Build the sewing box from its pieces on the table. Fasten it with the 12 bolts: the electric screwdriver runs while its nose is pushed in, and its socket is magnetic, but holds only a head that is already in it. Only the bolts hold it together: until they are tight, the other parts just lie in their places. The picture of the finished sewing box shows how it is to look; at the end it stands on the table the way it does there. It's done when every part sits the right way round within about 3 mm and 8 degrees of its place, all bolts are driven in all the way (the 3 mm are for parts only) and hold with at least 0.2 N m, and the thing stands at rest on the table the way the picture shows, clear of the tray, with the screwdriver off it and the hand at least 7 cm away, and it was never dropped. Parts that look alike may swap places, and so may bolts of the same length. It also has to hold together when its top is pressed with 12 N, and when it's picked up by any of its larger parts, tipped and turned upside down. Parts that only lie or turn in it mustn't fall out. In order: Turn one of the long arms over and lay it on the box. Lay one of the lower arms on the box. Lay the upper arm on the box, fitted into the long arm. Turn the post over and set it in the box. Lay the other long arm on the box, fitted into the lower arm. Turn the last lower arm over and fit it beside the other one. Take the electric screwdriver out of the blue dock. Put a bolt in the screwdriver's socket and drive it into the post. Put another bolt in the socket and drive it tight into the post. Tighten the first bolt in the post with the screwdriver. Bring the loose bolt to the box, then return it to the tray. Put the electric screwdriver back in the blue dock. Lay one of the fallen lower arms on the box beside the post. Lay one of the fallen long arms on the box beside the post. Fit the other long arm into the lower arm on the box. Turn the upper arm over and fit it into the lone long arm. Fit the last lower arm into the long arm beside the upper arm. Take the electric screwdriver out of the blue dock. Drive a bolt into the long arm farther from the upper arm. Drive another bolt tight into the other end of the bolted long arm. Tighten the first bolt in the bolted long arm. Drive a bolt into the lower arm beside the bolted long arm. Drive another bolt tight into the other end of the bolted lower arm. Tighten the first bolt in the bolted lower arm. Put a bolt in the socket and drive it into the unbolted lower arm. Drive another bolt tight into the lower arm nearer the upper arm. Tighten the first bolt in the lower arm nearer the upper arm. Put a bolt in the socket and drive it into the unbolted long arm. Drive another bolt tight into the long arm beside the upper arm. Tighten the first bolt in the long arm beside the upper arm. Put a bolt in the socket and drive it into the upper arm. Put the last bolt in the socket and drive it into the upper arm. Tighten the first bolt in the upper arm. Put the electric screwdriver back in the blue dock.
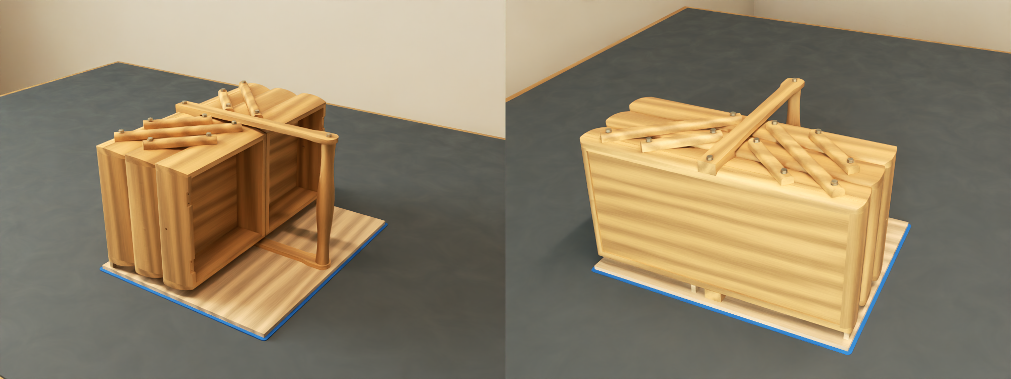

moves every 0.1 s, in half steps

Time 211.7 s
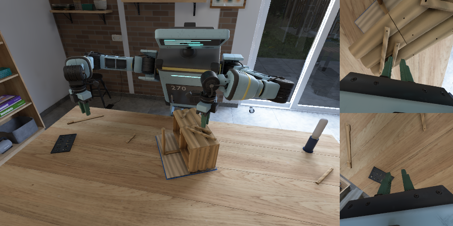C533 R391630451500600500580500441028e386585527 L543628422501600500556500583021e618587428

R436504584500522500506 L568482499
R436512584501522501500 L578494497
R436516581501522501504 L579502499e574504537
R436520581500522500500e509536567 L581510497
R436526581500522500500 L582516496500500500500e574512545
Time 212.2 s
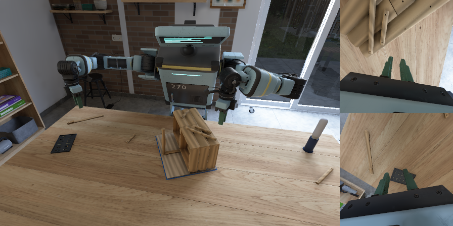C533 R373633473500600499566500425038e386594547 L564627422500600500557500582021e637588438

R438532582501522501500 L582524499
R436530578500522503500 L581516497
R438544577501522501500 L582526499
R442548570500520500505 L578524497500500500500
R454548558500518500500 L568520499
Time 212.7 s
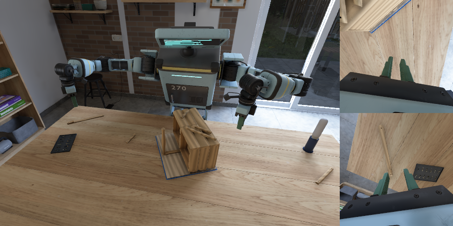C533 R356643494500600500550500413043e390603561 L586633422500600500557500582021e655593453

R465544545501514501497 L559516498
R478534526501508501500 L541510499
R488520511500504500500 L525506500
R496510504
hold
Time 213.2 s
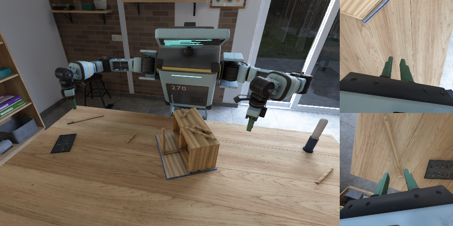C533 R350651500500600500543500410040e391604565 L596636423500600500557500582021e661594461

L500500500
hold
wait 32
R501504501
R506514503
R513532504500500500497
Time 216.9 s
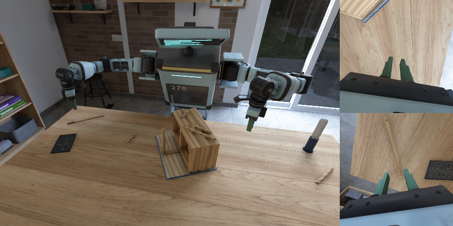C533 R351653501499600500543500410040e392604566 L596636423500600500557500582021e661594461

R520550509500500500507
R525562512
R528568512
R527566510499500501495e511510520
R525560509 Le500496500
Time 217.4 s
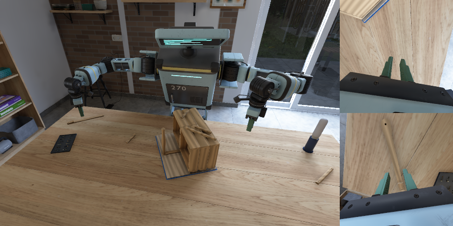C533 R358671504499600500543501410032e395606572 L596636423501600500557499582021e661594461

R518548507500502500497e505508509
R508534503
R504524501
R500512500
R500508500
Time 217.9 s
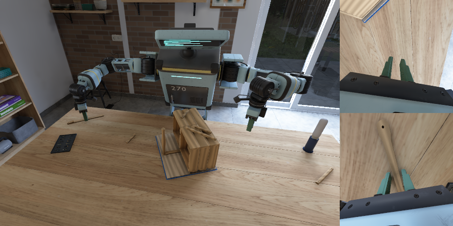C533 R360678505499600500542501409028e395606572 L596636423500600500557500582021e661594461

hold
R500500500500500500503
R500498500500500500495
R500500500500500500495
R500500500500500500495
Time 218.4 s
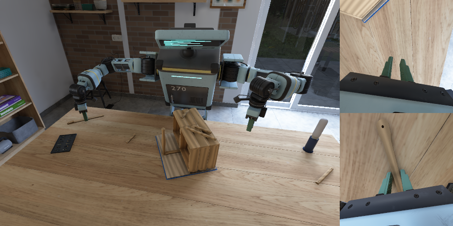C533 R360678505499600500542501409027e395606571 L596636423500600500557500582021e661594461

R500500500500500500495
R500500500500500500495
hold
R500500500500500500495
hold
R500500500500500500495
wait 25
R500496500
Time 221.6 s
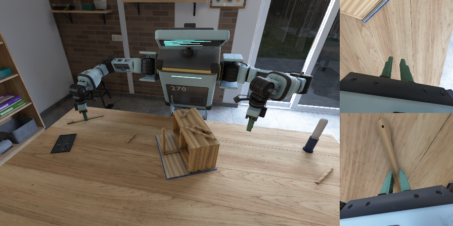C533 R360678505499600500542501409017e395606571 L596636423500600500557500582021e661594461

R500490500 L497498500501500501500
R504480499 L493494501504498504500
R510468496501500496500 L489490503504496507500
R524454488503500492500e499500496 L483488505507494510500
R541444480504502487500 L479486507510492513500
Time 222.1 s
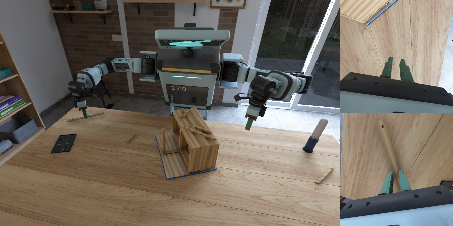C533 R363671504502600501542500409017e395606572 L593634423495600504554500584021e661593460

R556440469507504485500 L474484508511490517500
R569440462509504480500e484492469 L473480509511490520500
R576440458509504478500 L473476509512488521505
R577442459509504478500 L474476508512488521500
R579442458509504478500e480486456 L476476507512490521500
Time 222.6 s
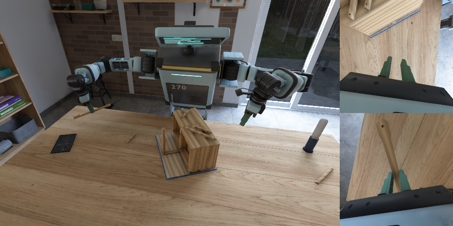C533 R382655494519598508539500408017e391603564 L586628425476596513546500589026e661592461

R579440455509504478500 L476472507511490520500
R580440453508504476500 L474470508509488521500
R582440452508504476500 L476470507509488521500
R583446454508506476500 L479472507511490523504
R583444454508506476500 L477470505509488524500
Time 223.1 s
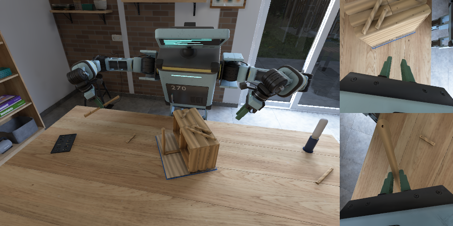C533 R404639482539591515535500406017e386597550 L579620427456588518536500593026e662593463

R582444452508504476500 L476470504508488523506
R582446452508504476500 L479470504508490523500
R580446453508506476500 L479470504508490523508
R580446453506506477500 L479468504508488523500
R582448455506504477500e501472446 L477468502507488524504
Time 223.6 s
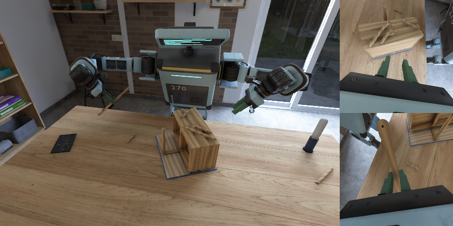C533 R427624470558579519531501405017e385591535 L573612428436575517526500597034e664593466

R584448452505504476500 L479470501505490523500
R584448449505506476500 L480470500505490523500
R584450452506506477500 L480468500507488524500
R584448452505506476500e510474444 L479466501505488526503
R583448454505506476500 L482466501504488524500e510502519
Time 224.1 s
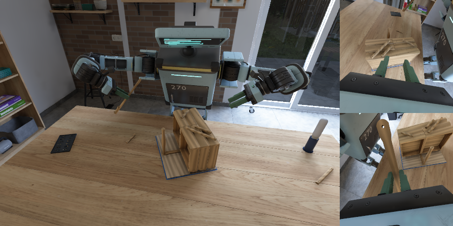C533 R450609457574564521527500404017e387584519 L567603428419558513516499599039e666593471

R583450454505504476500e515480444 L482468501502488523500
R583450454505504476500 L480470500504490524500
R584446452505506476500 L482464498502490526500
R586450454505506476500 L482466498501488524500
R586450454505506476500e525486442 L480466500501488524500
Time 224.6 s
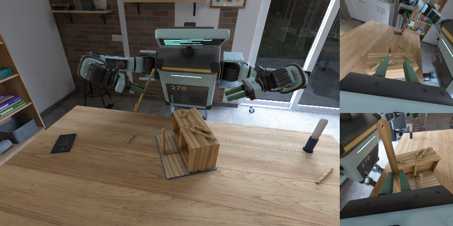C533 R474595445587545520523500403017e392579502 L562594428408538504505500600039e668594475

R586450454505506476500 L480466500501488524500
R586452454505506476500 L483466497501488524500
R584452455502506476500 L483468497500490525500
R586450456502506476500 L482466498500490525500
R584452458502506476500e539498443 L482468498500488523500
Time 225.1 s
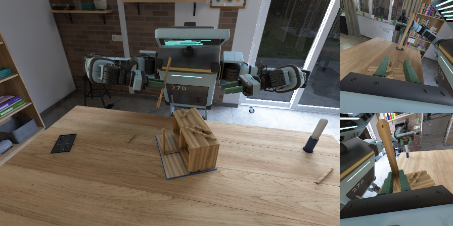C533 R498581433596524518518500402017e402578486 L557585427401516495495500600039e669594477

R586452459502506476500 L483470497500490520500
R587452461503504477500 L480476497498492518500
R580460465503504477500 L479482498498494513500
R570468472502504482500 L482488498500496508500
R551476481500504489500 L486492500500498506500
